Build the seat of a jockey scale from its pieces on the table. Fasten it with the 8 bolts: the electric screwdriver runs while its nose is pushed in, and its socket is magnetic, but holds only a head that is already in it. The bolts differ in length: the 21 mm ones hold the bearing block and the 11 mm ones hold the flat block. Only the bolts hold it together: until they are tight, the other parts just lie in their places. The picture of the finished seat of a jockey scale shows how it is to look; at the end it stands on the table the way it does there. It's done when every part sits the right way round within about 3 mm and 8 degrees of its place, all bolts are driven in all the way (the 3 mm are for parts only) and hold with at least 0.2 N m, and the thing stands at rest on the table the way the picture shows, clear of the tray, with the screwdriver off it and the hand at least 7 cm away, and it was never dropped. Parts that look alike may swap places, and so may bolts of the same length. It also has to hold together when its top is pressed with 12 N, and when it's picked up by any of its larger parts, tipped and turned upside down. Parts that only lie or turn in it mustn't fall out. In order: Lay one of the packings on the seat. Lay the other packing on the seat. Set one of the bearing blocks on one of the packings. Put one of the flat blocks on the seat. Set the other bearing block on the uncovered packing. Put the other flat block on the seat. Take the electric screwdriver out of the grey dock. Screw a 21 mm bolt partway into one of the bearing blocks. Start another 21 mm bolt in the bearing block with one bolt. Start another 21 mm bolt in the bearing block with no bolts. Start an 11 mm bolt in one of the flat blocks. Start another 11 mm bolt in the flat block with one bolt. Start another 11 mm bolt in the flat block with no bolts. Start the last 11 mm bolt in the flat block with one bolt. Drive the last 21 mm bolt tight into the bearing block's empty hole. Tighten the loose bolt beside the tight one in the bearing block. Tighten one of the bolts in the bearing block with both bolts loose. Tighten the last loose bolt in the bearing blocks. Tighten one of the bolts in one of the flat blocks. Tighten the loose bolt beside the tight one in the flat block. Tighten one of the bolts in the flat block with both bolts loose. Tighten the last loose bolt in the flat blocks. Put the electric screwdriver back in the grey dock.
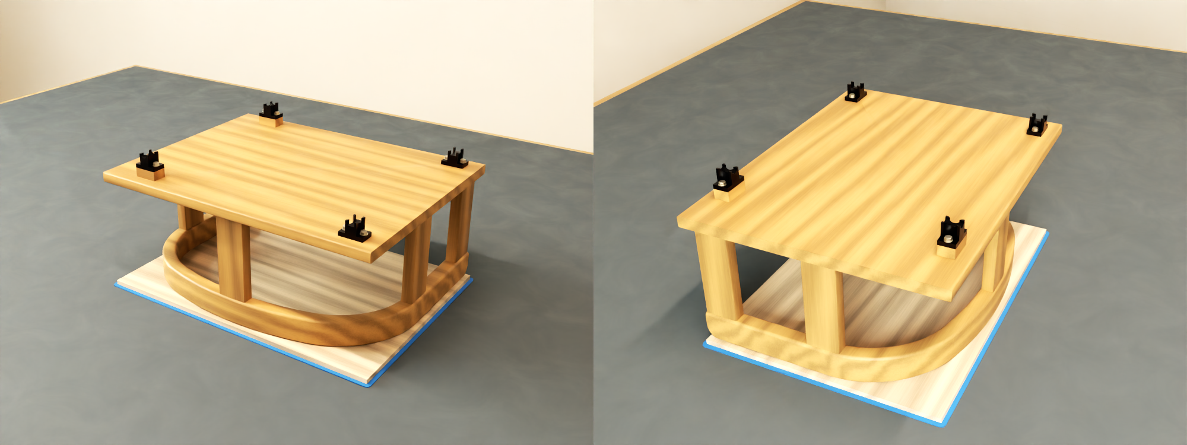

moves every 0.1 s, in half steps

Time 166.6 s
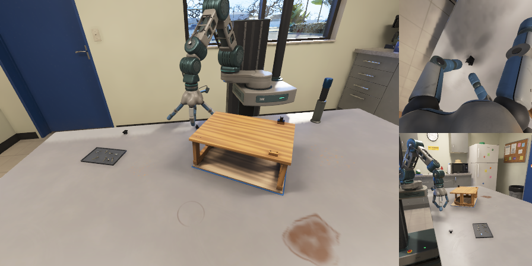C530 R486597452500600500493500400028t500477658i624500638m500523658r376500638e515479491

R516516500500494500500
R518522499500494500500
R512524499
R504522499
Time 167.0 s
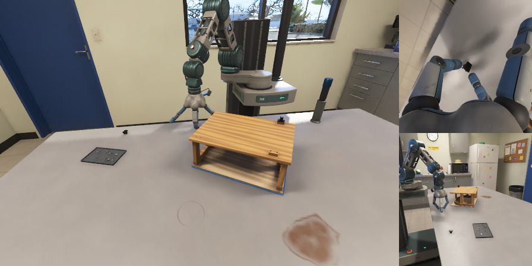C530 R489601452500600500496500400028t500477658i624500638m500523658r376500638e515480489

R500516500
hold
R500502500
Rt500502500m500498500
Rt500506500m500494500
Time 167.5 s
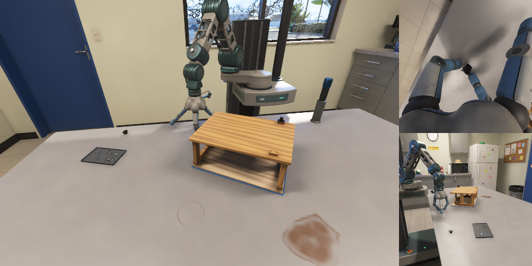C530 R489604452500600500496500400027t500477658i624500638m500523658r376500638e515481488

hold
Rt500506500m500494500
Rt500506500m500494500
Rt500506500m500494500
